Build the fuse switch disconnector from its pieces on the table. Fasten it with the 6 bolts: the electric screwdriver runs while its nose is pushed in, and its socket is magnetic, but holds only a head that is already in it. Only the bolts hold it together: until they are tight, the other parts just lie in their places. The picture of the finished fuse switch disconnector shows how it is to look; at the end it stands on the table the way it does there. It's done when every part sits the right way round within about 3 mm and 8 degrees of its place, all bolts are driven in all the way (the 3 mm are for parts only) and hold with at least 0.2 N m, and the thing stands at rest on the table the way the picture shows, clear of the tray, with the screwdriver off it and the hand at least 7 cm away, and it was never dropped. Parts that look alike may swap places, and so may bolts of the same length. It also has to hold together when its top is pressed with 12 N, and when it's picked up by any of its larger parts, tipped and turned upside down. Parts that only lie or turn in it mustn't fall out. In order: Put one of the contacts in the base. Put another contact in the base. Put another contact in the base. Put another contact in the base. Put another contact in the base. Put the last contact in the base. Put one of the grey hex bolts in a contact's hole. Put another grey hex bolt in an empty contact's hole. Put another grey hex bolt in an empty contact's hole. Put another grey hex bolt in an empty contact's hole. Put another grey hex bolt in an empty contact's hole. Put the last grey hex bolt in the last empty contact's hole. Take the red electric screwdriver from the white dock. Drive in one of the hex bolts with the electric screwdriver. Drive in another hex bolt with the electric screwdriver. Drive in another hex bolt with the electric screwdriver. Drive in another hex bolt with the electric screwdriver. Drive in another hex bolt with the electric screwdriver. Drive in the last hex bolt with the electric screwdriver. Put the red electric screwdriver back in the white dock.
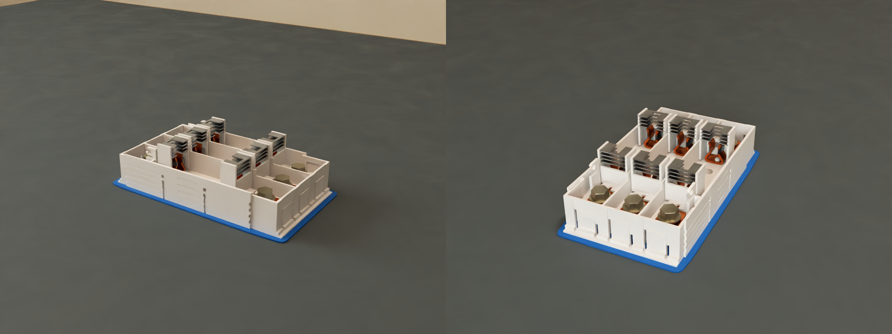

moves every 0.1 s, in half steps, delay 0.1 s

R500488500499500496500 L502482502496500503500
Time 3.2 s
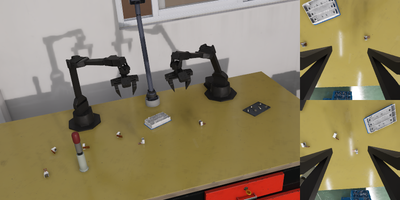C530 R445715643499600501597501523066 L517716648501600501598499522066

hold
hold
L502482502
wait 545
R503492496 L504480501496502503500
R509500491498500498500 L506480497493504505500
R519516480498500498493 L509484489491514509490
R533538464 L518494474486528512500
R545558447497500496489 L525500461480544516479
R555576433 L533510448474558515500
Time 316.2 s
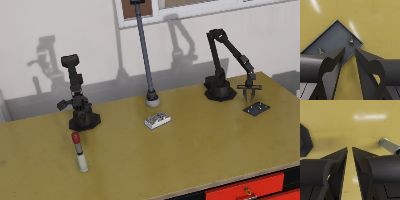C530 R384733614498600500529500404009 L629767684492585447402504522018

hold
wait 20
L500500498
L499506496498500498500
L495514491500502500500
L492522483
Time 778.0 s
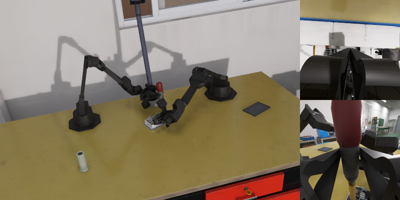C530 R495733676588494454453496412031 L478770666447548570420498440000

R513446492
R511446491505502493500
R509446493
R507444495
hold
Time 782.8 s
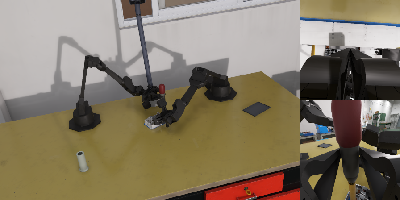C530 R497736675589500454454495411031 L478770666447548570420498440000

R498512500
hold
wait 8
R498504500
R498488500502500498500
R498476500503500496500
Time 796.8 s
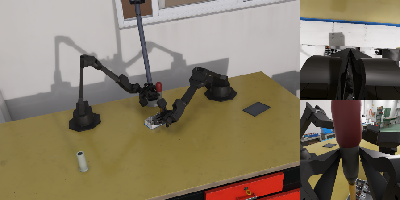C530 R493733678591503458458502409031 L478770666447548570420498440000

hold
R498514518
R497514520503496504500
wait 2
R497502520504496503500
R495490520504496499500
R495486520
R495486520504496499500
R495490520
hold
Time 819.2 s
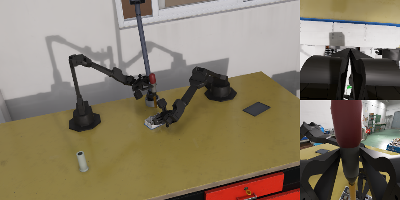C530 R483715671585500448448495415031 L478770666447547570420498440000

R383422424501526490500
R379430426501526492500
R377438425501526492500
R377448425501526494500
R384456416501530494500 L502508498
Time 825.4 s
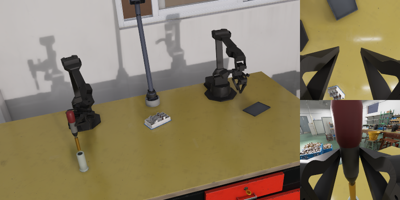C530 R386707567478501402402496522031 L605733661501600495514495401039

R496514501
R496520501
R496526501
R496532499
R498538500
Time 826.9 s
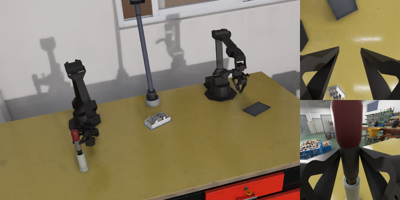C530 R385735567478502402402497522031 L605733662501600495514495401039

R500500500
R500500500
R500500500496498499500
R500502500498498500500
R500502502500498500500
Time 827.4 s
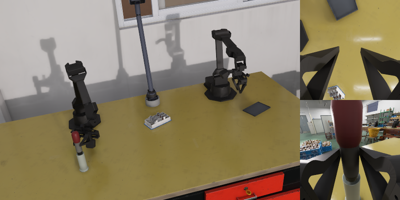C530 R385737567478501402402497522031 L605733662501600495514495401039

R500502502502500500500
R500502502
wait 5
R500502502
R500502502502500500525
hold
hold
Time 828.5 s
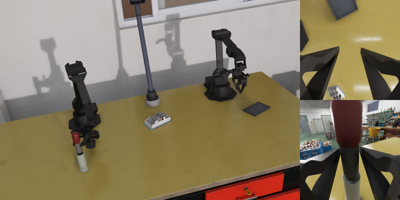C530 R385738567479502402402497521039 L605733662501600495514495401039

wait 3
R502490502498500500500
R503478504494500497500
R506472513492498497500
R510470528
R513470542
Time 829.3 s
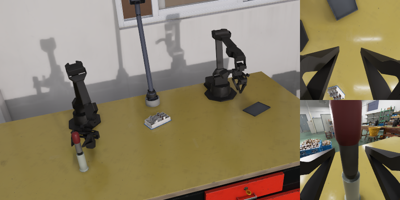C530 R385739568479503402402497521056 L605733662501600495514495401039

R517474555
R518478563494500497500
R517480569
R515480567
R512482560
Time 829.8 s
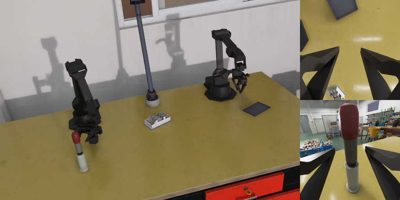C530 R388737578479502402402498521056 L605733662501600495514495401039

R508482547496500497500
R504482531
R502482518
hold
hold
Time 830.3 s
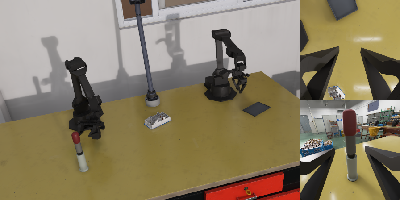C530 R390737586479502402402498521056 L605733662501600495514495401039

hold
hold
hold
hold
hold
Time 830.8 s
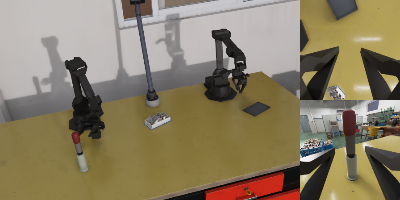C530 R390737587479502402402498521056 L605733662501600495514495401039

hold
hold
hold
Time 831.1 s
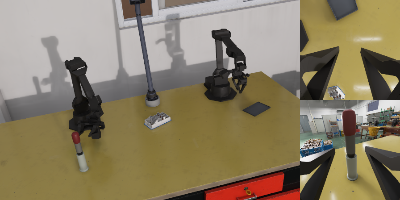C530 R390737587479502402402498521056 L605733662501600495514495401039

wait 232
L500488498
done
